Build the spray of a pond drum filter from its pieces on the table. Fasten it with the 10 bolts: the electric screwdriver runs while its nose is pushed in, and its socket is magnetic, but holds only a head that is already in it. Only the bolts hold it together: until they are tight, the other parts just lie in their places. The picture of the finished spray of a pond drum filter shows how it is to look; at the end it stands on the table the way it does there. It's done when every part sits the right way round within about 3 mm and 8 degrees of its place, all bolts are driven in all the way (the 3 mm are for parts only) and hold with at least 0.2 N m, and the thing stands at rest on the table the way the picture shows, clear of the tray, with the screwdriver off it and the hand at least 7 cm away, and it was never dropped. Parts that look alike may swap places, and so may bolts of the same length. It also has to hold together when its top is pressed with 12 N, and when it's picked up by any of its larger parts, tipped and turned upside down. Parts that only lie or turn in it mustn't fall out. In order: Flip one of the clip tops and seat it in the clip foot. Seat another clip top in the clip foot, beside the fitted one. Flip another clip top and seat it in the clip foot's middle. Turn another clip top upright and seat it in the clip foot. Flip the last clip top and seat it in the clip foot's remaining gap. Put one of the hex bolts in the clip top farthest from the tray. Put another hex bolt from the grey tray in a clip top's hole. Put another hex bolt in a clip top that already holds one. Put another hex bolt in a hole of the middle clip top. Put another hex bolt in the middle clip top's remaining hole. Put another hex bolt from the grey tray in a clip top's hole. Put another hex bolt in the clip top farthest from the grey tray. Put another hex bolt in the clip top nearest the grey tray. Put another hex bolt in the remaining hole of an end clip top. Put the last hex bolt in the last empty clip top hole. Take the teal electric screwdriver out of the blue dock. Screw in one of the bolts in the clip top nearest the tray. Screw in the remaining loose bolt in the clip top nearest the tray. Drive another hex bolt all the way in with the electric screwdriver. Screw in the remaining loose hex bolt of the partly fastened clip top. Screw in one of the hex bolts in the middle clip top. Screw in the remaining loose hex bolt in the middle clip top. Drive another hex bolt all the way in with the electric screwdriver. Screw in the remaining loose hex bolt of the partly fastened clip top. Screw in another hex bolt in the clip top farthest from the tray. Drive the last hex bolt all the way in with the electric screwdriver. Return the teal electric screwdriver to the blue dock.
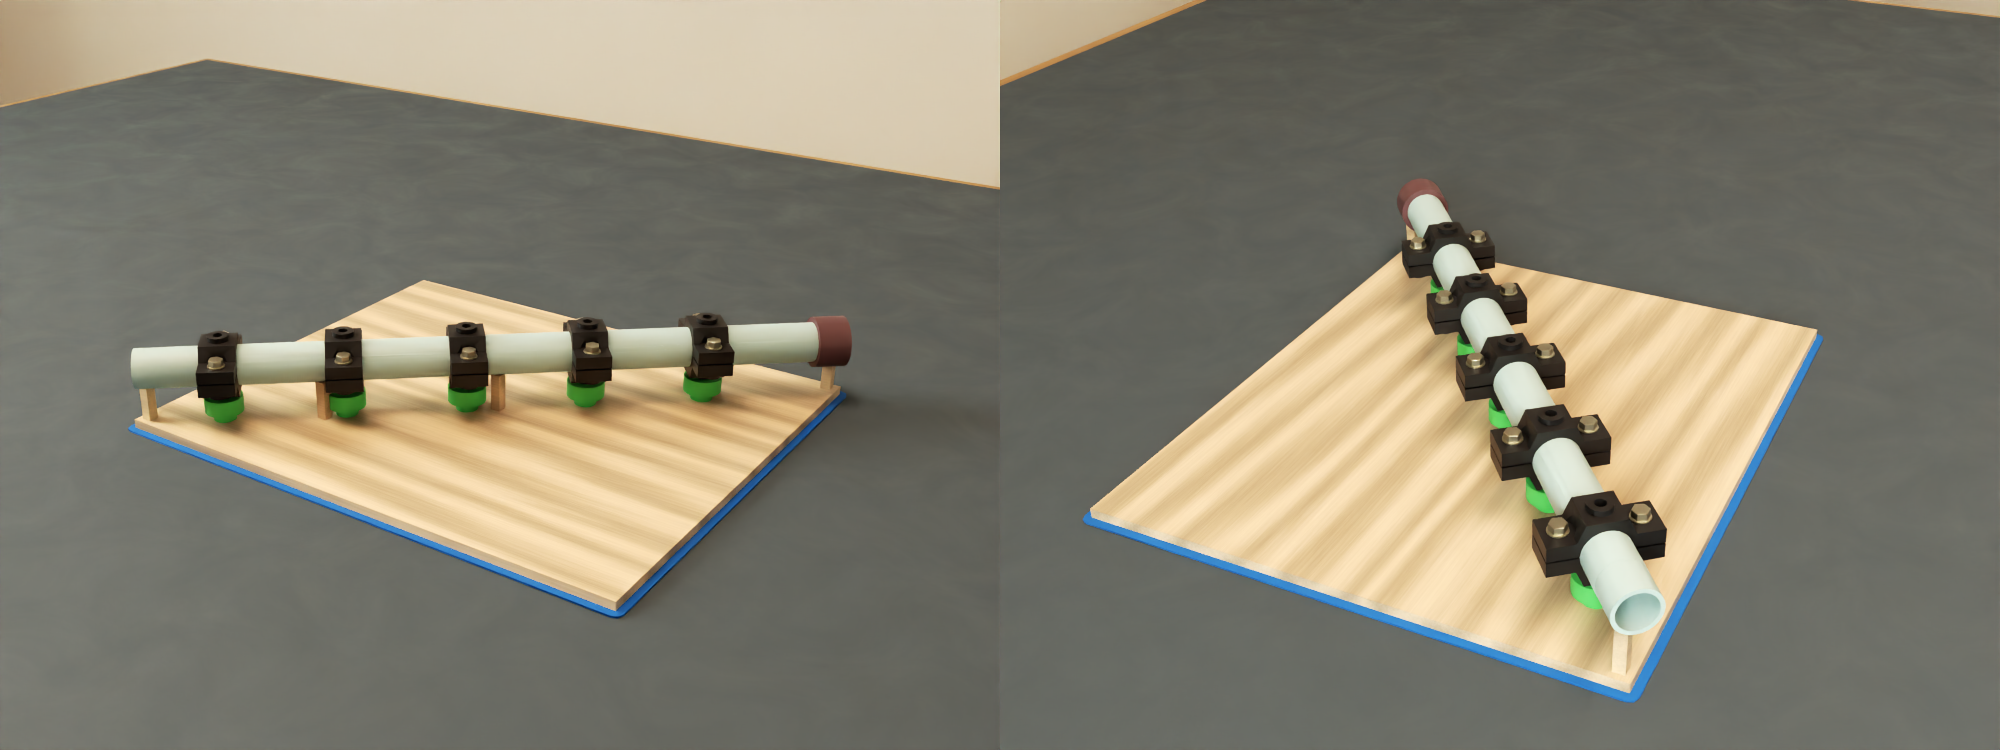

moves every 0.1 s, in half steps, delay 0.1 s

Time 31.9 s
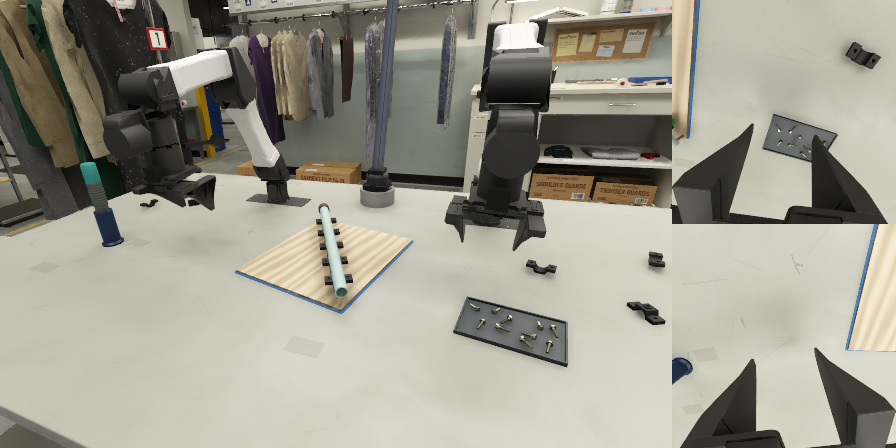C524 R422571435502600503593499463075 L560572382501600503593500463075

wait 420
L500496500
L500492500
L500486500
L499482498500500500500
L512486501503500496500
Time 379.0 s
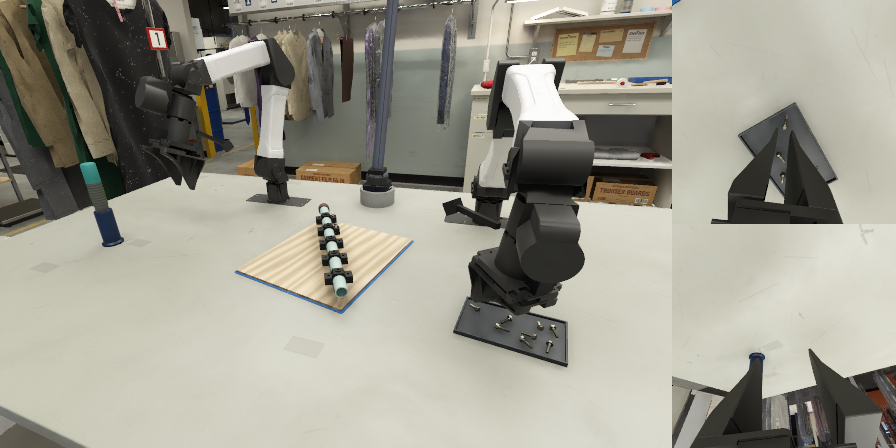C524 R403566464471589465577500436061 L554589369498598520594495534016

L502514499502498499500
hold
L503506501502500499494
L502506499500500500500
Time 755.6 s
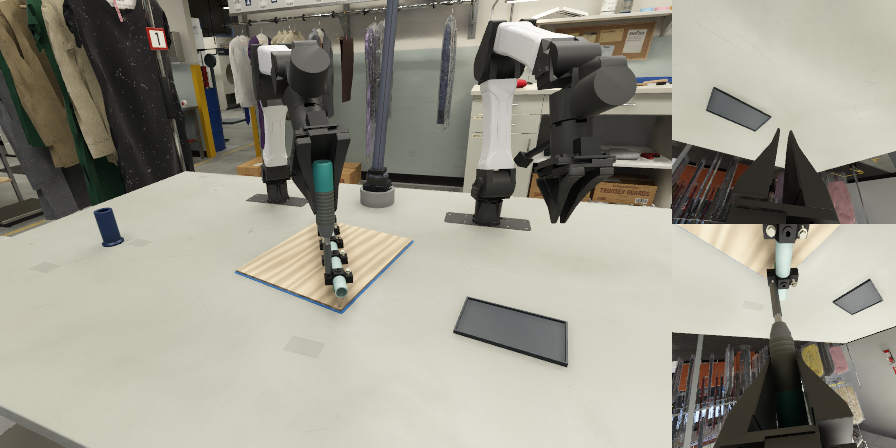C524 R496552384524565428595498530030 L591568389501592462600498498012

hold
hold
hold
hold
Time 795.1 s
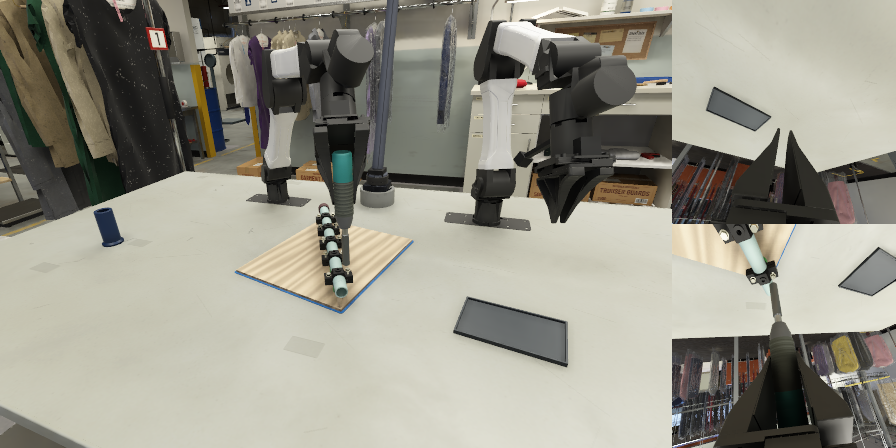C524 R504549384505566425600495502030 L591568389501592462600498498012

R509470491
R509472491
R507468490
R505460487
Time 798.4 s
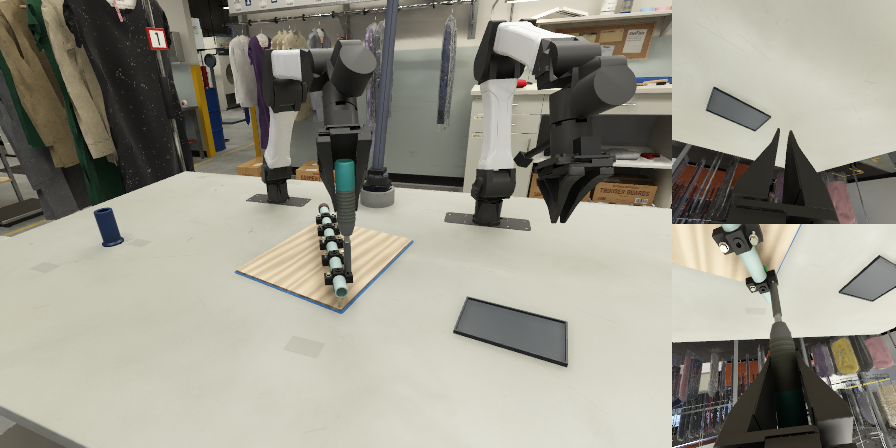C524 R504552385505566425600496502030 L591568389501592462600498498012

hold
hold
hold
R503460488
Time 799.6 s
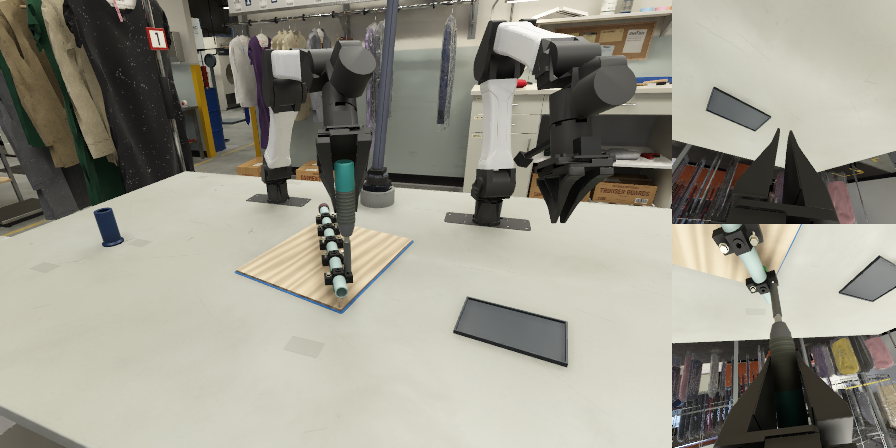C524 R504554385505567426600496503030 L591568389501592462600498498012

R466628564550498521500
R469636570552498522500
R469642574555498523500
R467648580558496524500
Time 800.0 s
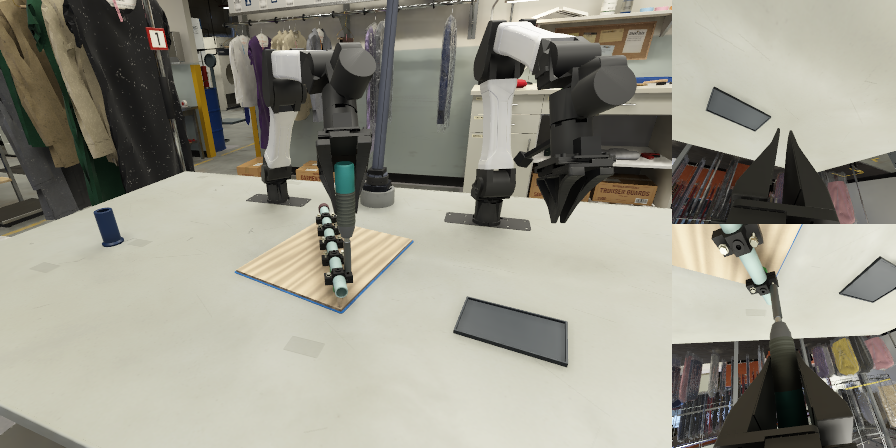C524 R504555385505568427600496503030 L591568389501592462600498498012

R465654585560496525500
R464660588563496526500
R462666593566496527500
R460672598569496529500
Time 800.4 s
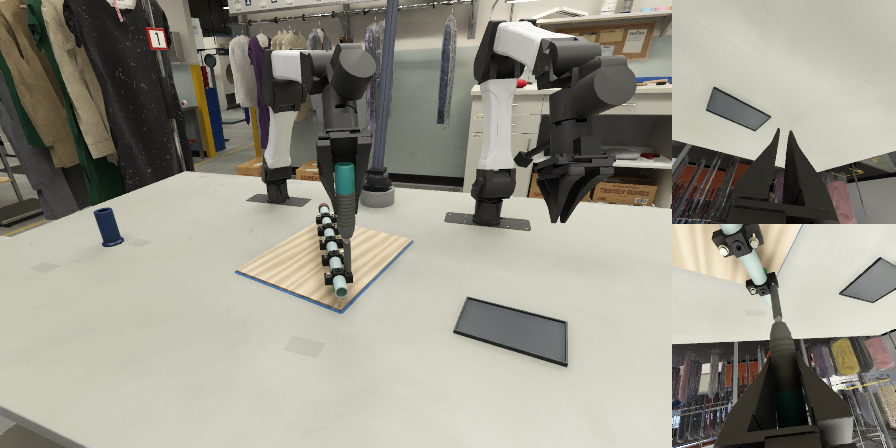C524 R504555385505568427600496503030 L591568389501592462600498498012

R458674599
R455676601571498529500
R457678602
hold
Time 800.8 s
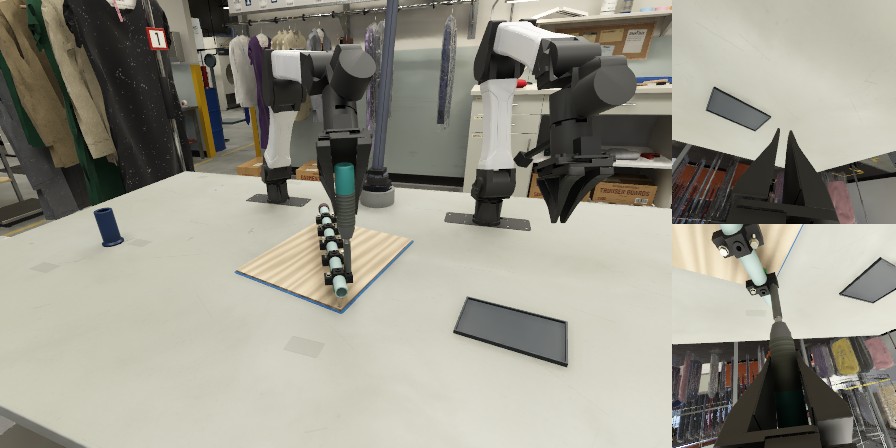C524 R504555385505568427600496503030 L591568389501592462600498498012

R457678602572496530500
hold
hold
hold
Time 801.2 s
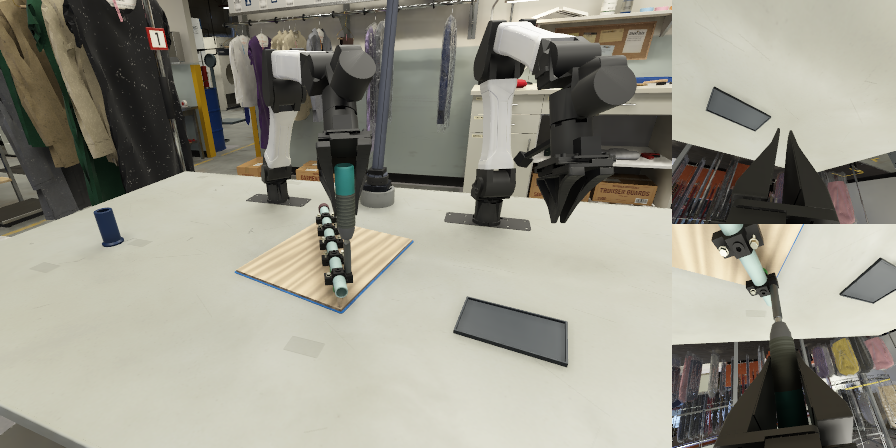C524 R504556385505568427600496503030 L591568389501592462600498498012

hold
hold
R457678602
hold
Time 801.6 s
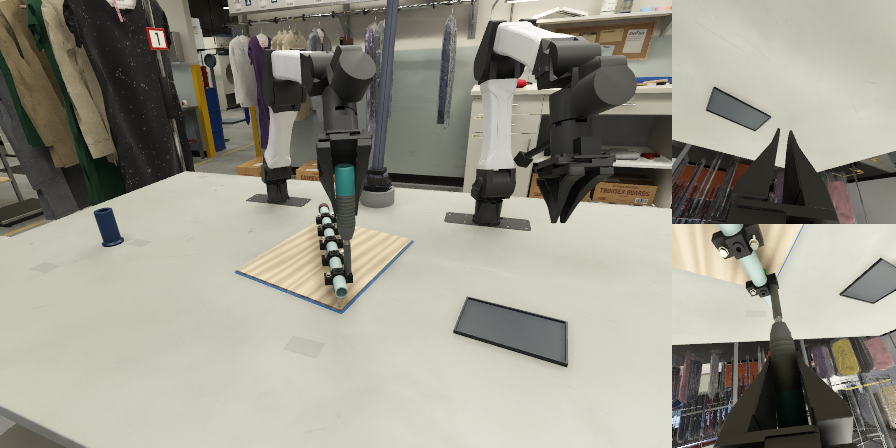C524 R504556385505568427600496503030 L591568389501592462600498498012

R455678603
hold
hold
hold
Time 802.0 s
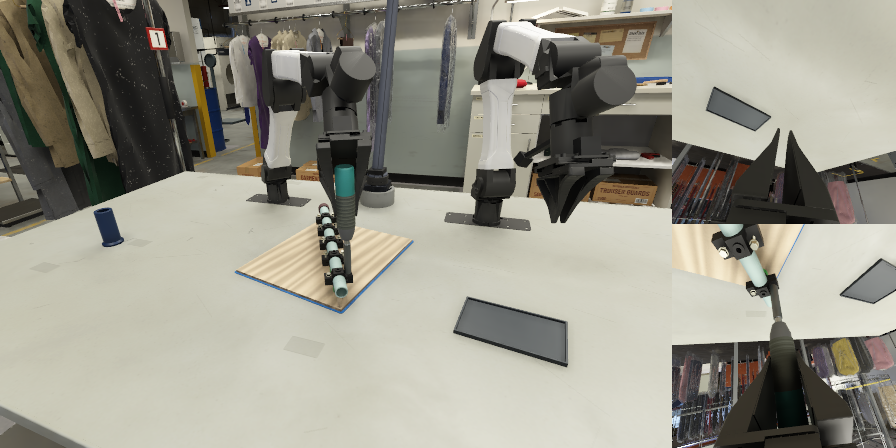C524 R504556385505568427600496503030 L591568389501592462600498498012

hold
R455678603
hold
hold
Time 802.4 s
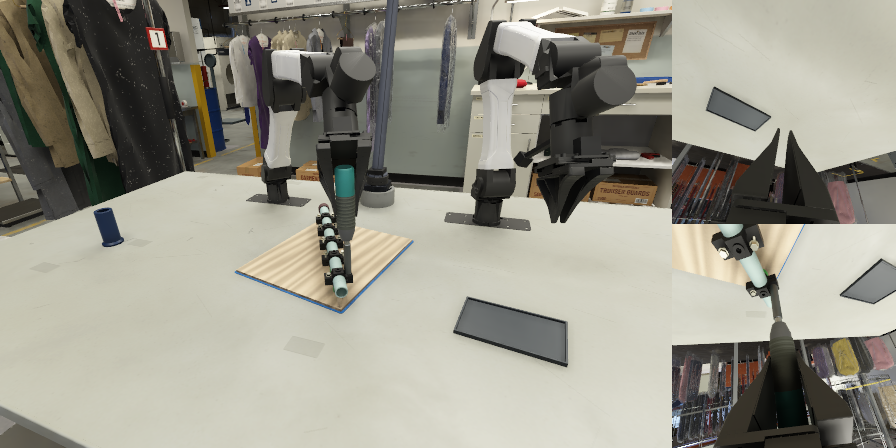C524 R504556385505568427600496503030 L591568389501592462600498498012

R456676604
hold
hold
hold
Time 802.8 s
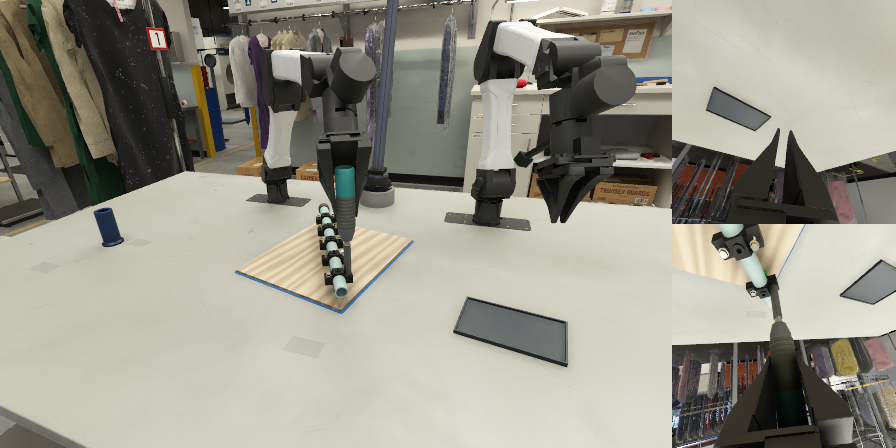C524 R504556385505568427600496503030 L591568389501592462600498498012

hold
hold
hold
hold
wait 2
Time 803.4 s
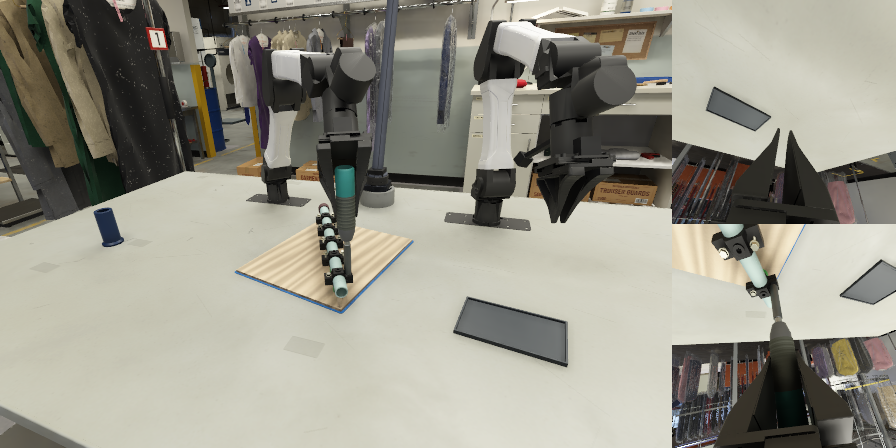C524 R504556385505568427600496503030 L591568389501592462600498498012

hold
R455674603
R463650586560498525500
R472616564547500520500
R479580541531500514500
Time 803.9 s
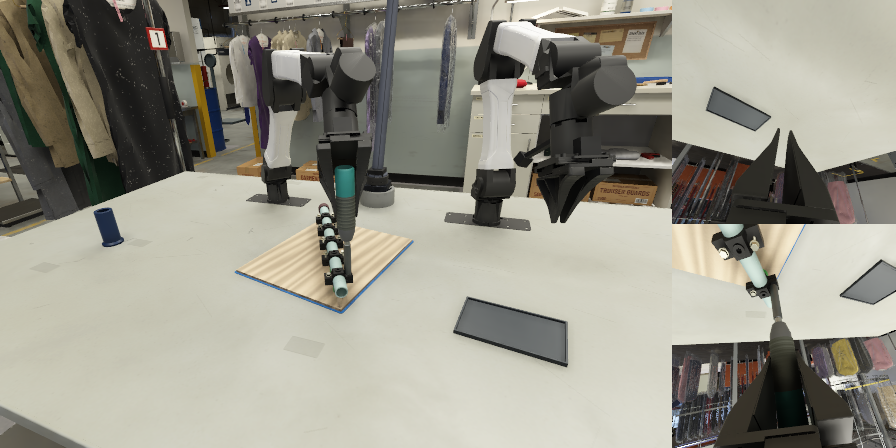C524 R504556385505568427600496503030 L591568389501592462600498498012

R483546521519502509500
R494516507508500503500
R498486492497502499500
R503460483487502495500
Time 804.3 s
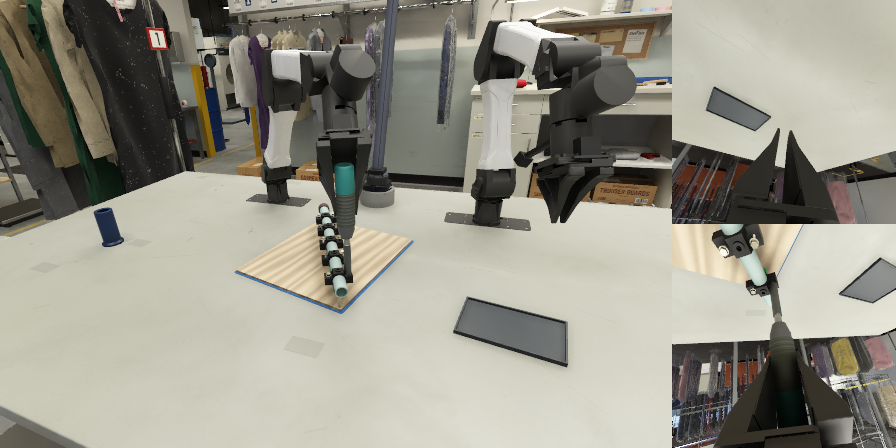C524 R504554384505567426600495502030 L591568389501592462600498498012

R504432476481502491500
R503418474478504491500
R507416477
R502438481486502493500
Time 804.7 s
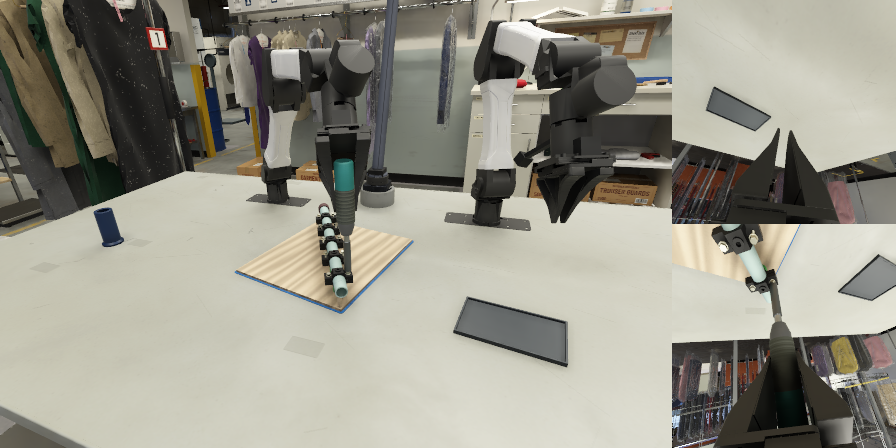C524 R504550384505565424600494502030 L591568389501592462600498498012

R498460490495502498500
R502470495
R499470489
R499468485489502496500
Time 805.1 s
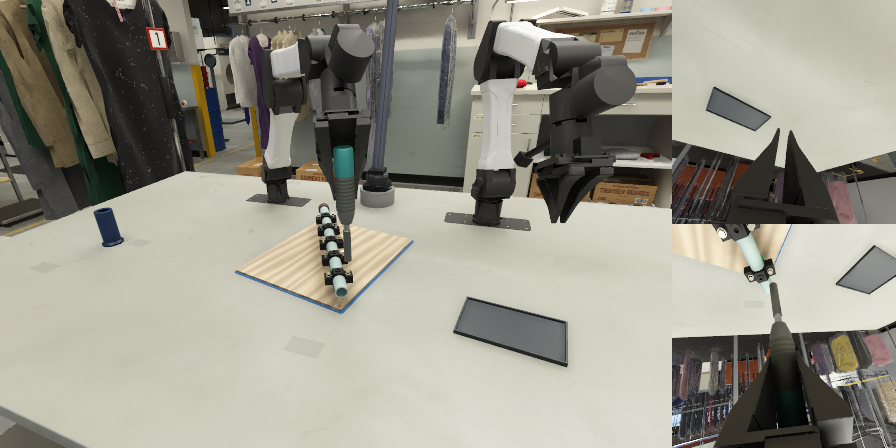C524 R504547384505566425600495502030 L591568389501592462600498498012

hold
R505464487
hold
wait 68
R500462491486504493500
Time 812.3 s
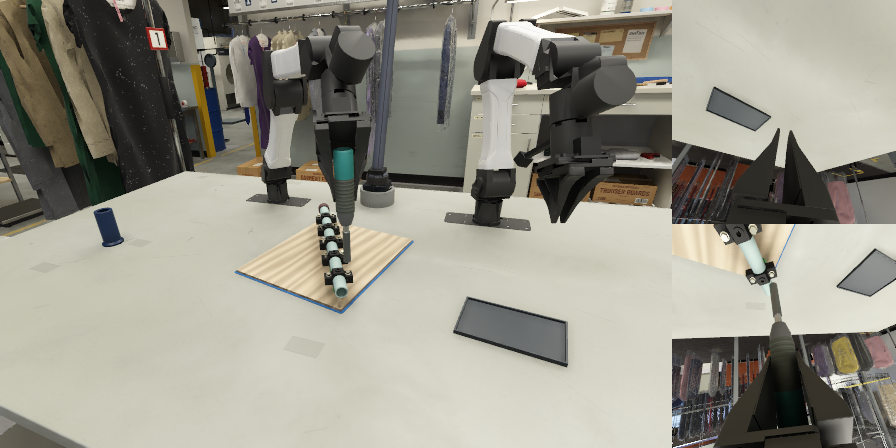C524 R504548384505567426600495502030 L591568389501592462600498498012

R497458504484510494500
R484454523481520493500
R469448541479528492500
R459446550477532489500
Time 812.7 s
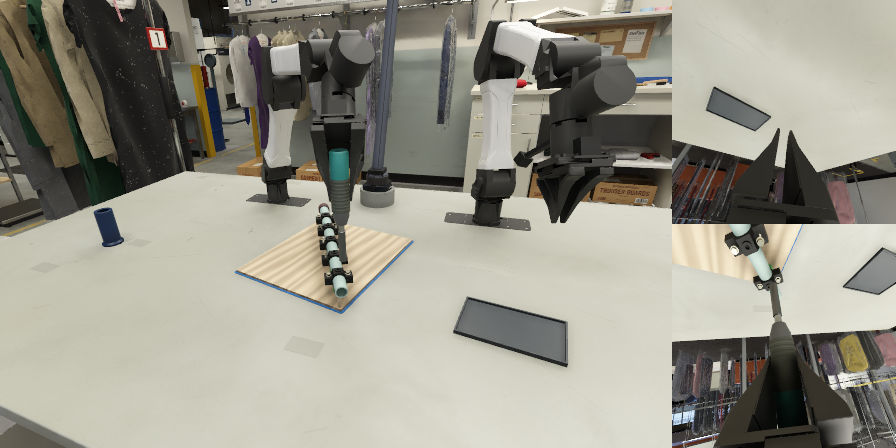C524 R501548389498566425600495494030 L591568389501592462600498498012

R460452546475530490500
R466460536476526491500
R479470525479520492500
R492476515481514493500
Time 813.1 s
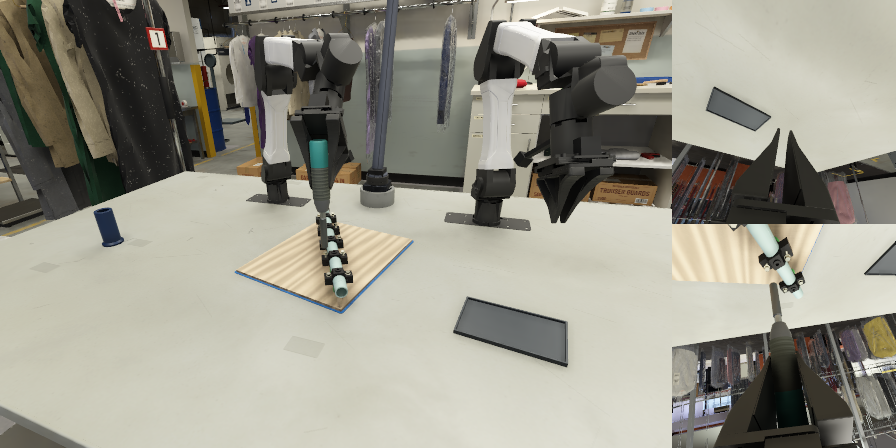C524 R493547400486562423597492476030 L591568389501592462600498498012

R502474504483508492500
R506470495
R508468489484504494500
R507466488
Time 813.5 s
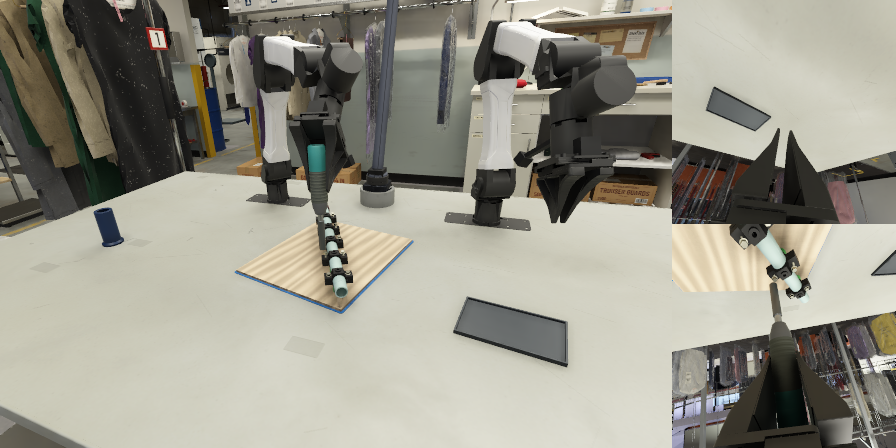C524 R493550403483561423596492473030 L591568389501592462600498498012

hold
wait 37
R505464487
R505466487
R505468487
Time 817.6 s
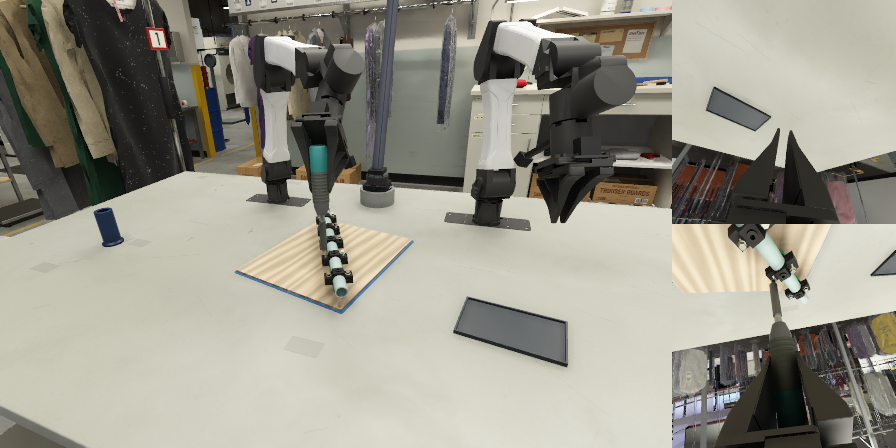C524 R493550403483561423596492472030 L591568389501592462600498498012

R505468487
R505468487
R500468487
R498470486
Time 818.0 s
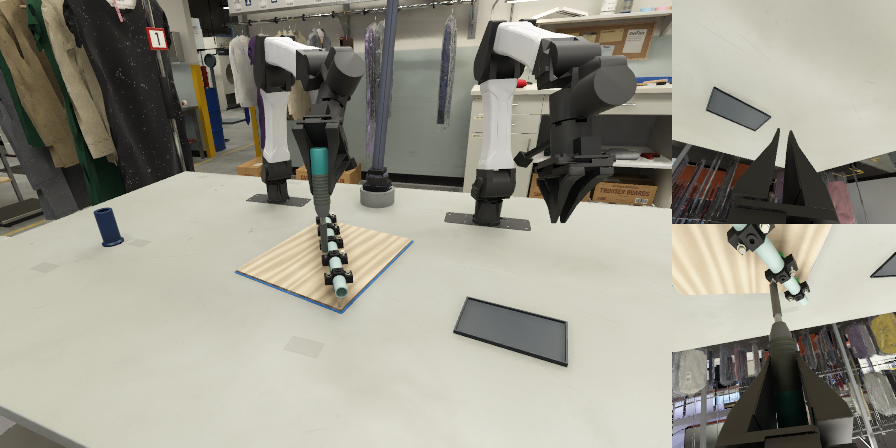C524 R494551403483561423596492472030 L591568389501592462600498498012

R500470487
hold
R502466486
hold
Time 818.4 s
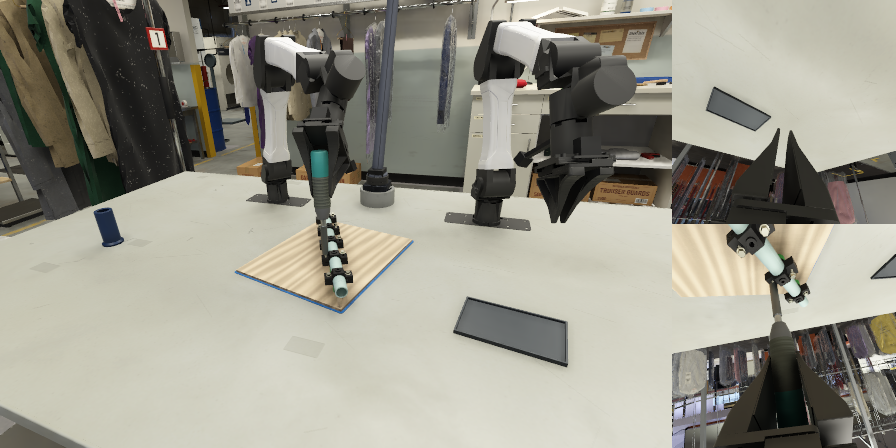C524 R493553403483561422596491472030 L591568389501592462600498498012

hold
hold
R500464487
hold
